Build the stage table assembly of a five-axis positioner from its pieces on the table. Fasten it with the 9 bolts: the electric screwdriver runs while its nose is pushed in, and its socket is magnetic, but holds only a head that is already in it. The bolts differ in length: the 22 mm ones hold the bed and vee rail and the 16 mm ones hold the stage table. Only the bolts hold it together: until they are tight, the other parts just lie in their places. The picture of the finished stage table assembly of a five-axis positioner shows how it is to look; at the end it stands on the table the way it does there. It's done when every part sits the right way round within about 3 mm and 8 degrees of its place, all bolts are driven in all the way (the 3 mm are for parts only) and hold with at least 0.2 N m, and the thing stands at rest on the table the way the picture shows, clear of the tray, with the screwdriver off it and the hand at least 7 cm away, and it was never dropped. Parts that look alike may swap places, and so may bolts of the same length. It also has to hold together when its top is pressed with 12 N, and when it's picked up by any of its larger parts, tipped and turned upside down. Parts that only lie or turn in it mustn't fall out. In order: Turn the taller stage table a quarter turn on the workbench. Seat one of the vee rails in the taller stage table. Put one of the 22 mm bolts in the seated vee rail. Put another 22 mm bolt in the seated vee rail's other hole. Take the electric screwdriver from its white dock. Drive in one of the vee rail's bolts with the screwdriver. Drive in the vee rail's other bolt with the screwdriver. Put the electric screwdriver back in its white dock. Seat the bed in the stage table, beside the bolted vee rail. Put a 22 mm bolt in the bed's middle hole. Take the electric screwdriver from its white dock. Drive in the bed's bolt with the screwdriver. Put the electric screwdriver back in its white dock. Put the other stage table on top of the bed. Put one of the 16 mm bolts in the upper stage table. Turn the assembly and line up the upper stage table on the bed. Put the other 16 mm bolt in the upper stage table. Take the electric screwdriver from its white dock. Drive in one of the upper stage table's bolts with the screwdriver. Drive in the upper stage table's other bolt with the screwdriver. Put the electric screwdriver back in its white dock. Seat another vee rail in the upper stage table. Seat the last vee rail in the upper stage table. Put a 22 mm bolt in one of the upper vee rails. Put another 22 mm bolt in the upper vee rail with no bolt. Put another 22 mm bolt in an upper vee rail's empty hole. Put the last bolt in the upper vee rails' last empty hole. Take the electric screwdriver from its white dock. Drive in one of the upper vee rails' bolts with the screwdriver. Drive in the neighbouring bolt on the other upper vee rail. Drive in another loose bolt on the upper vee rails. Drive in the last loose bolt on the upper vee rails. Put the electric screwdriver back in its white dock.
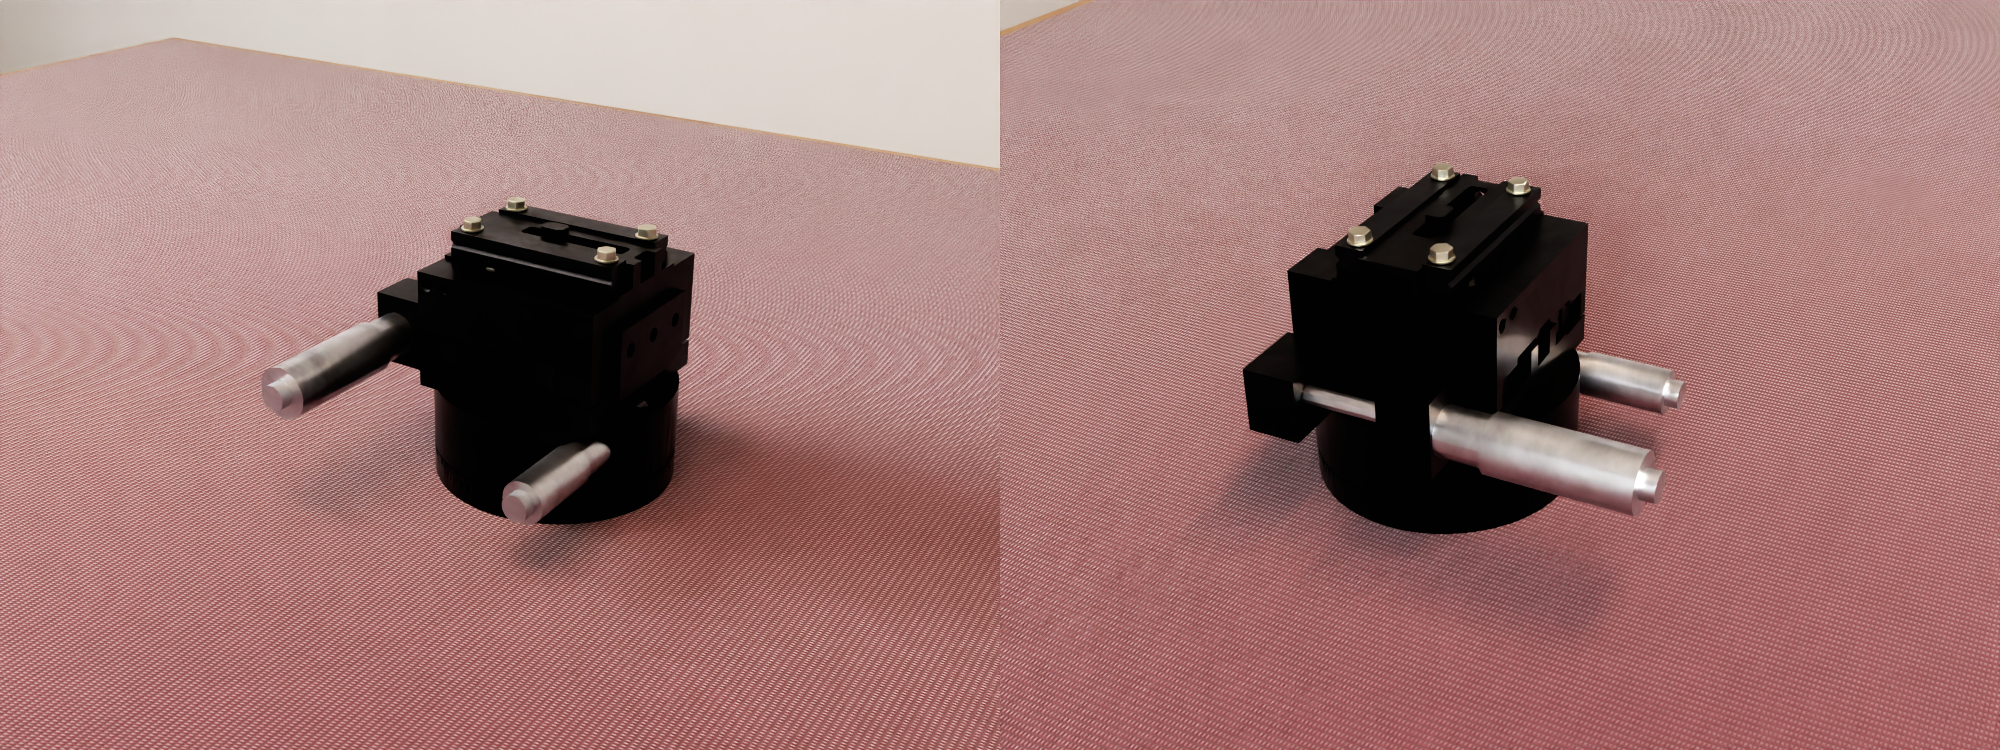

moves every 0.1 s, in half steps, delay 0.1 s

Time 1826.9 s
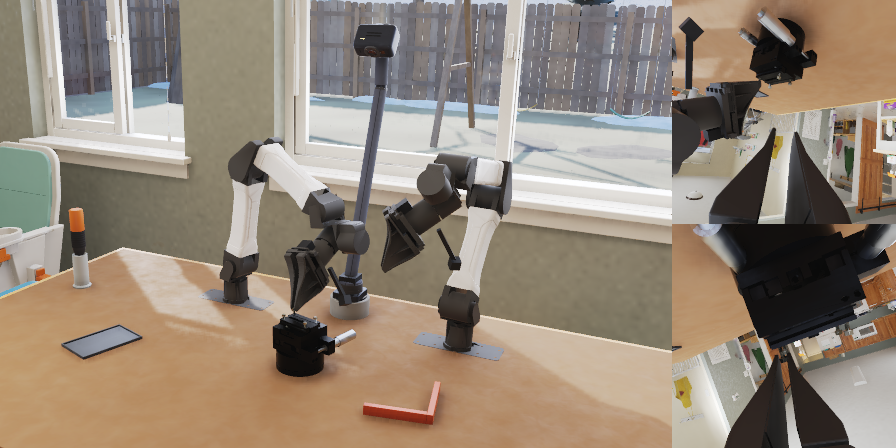C517 R480653607448541425577484438008 L525625596419559500500500400017

hold
hold
hold
hold
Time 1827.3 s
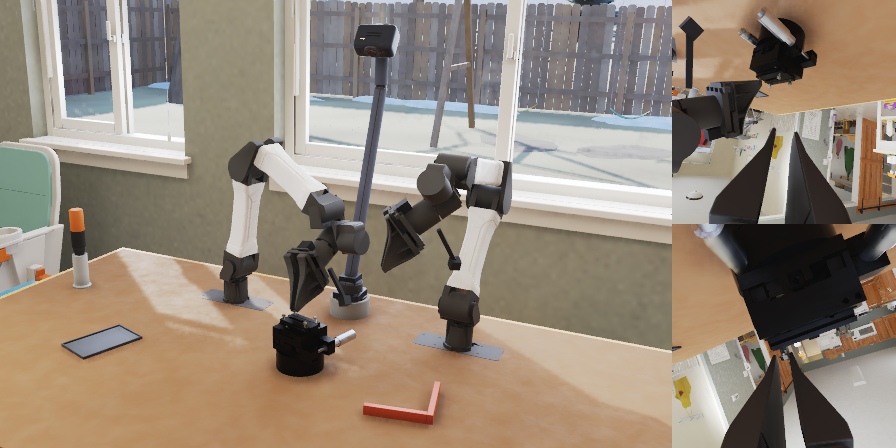C517 R480653607448541425577484438012 L525625596419559500500500400017

hold
hold
hold
hold
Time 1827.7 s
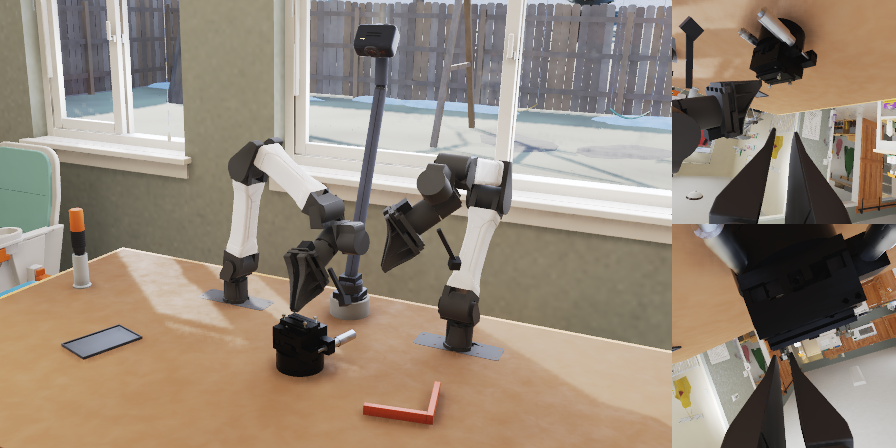C517 R480653607448541425577484438012 L525625596419559500500500400017

hold
hold
hold
hold
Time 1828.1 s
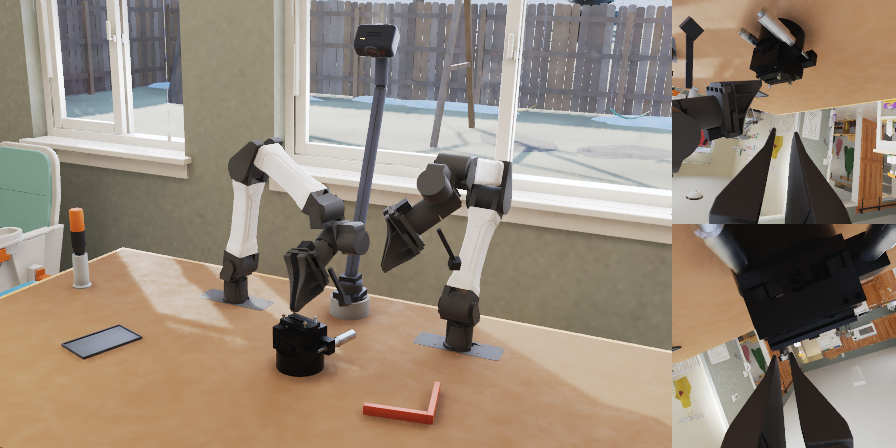C517 R480653607448541425577484438012 L525625596419559500500500400017

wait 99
R498500501
R501490504500500500500
R504476507
R510464512
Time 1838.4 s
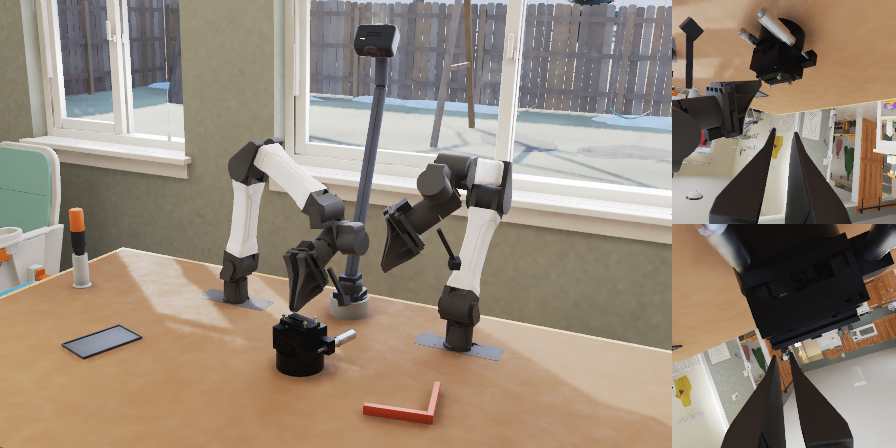C517 R480653607448541425577485438012 L525625596419559500500500400017

R511456515499500498505
R500454519502502499500
R476456518504506501513
R436464511508514500500
